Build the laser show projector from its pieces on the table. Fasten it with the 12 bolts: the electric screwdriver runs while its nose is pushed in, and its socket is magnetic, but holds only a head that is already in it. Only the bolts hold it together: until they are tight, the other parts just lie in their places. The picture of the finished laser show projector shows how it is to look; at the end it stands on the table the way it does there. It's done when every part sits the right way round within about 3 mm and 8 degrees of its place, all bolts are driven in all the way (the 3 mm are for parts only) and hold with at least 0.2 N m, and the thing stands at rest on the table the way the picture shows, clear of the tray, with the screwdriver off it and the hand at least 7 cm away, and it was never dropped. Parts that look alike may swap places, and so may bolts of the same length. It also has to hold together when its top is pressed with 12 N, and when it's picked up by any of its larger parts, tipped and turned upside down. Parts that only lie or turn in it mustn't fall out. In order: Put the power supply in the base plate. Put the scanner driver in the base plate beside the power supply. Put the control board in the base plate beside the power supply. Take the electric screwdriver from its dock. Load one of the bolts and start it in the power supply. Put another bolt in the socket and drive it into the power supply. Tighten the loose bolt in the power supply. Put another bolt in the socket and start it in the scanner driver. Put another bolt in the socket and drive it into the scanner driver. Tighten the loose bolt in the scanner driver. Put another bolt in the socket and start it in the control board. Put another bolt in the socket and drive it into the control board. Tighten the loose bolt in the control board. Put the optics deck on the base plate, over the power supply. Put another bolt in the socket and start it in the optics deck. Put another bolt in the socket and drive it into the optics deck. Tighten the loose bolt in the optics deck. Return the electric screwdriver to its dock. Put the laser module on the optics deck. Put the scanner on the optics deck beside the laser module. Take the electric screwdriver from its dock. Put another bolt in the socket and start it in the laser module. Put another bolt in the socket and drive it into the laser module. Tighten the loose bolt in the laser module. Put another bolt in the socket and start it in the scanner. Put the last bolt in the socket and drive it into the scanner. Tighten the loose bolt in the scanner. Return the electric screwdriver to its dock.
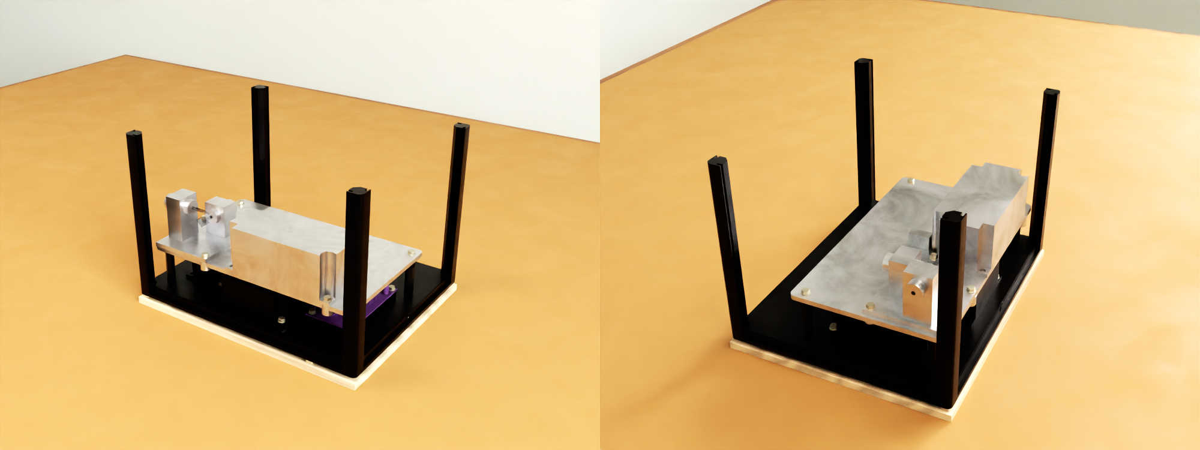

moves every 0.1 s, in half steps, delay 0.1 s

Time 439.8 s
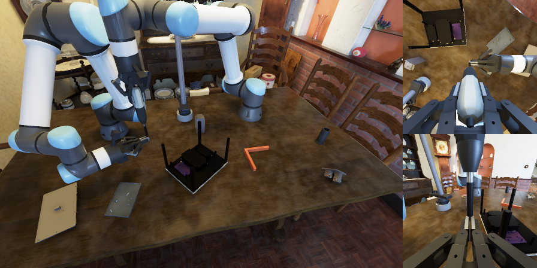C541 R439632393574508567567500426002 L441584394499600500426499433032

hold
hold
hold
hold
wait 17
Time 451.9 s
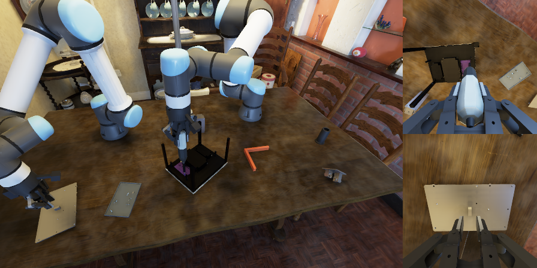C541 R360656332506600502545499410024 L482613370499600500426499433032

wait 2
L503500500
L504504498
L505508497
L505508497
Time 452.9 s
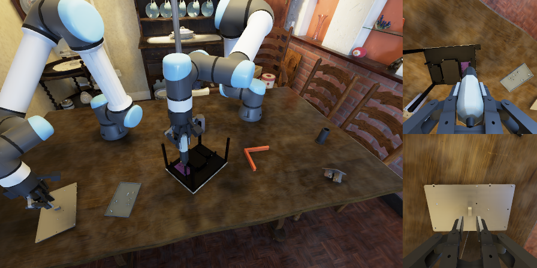C541 R360656332506600502545499410024 L483616369499600500426499433032

L500502500
L500502500
hold
hold
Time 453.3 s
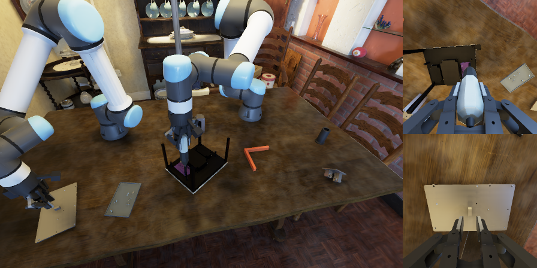C541 R360656332506600502545499410024 L483617369499600500426499433032

L500498500
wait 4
L500498500
L500500500
hold
L500504500
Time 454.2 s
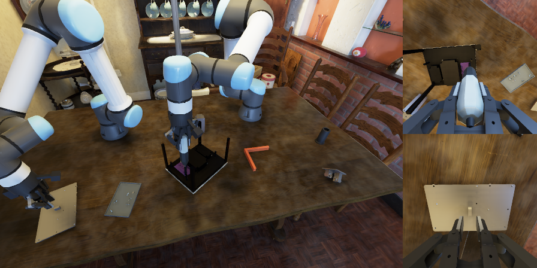C541 R360656332506600502545499410024 L483618369499600500426499433032

L500506500
L500506500
L500506500
hold
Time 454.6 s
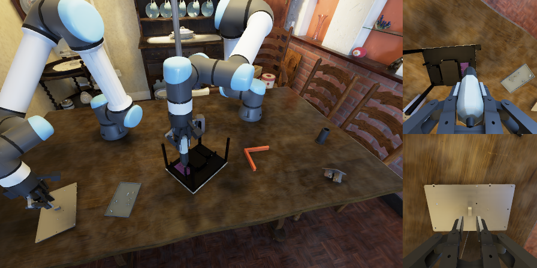C541 R360656332506600502545499410024 L483619369499600499426499433032

L500506500
hold
hold
hold
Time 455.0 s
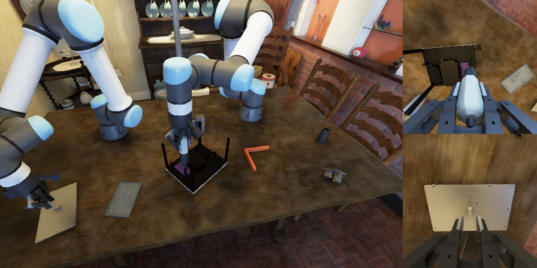C541 R360656332506600502545499410024 L483619369499600500426499432032

hold
hold
L500506500
hold
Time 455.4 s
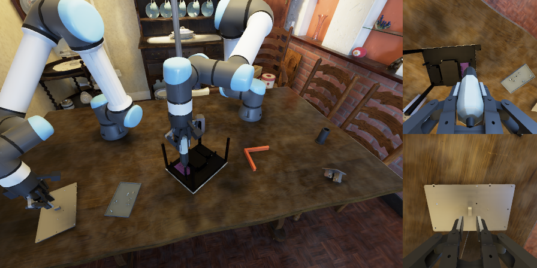C541 R360656332506600502545499410024 L483619369499600500426499433032

hold
hold
L500506500
hold
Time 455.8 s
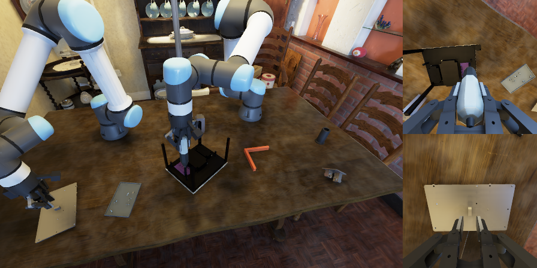C541 R360656332506600502545499410024 L483619369499600500426499433032

hold
hold
hold
hold
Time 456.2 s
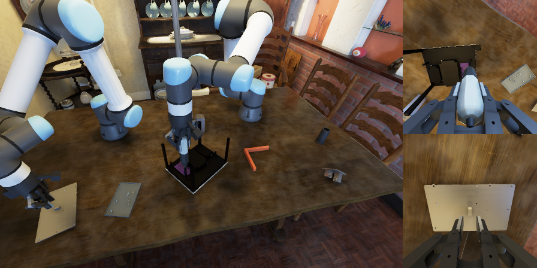C541 R360656332506600502545499410024 L483619369499600500426499433032

hold
hold
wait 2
L500508503
L500510503
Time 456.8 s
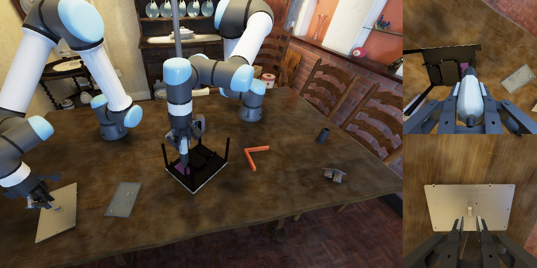C541 R360656332506600502545499410024 L483619369499600500426499433032

hold
L500508500
hold
hold
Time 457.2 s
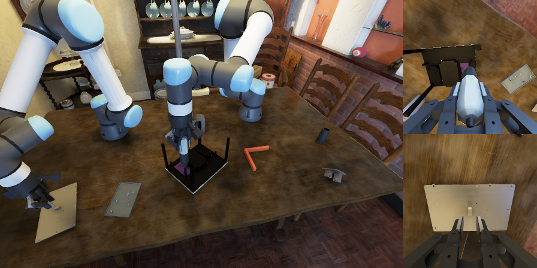C541 R360656332506600502545499410024 L483619369499600499426499433032

L502508501
hold
L500508500
L500508500
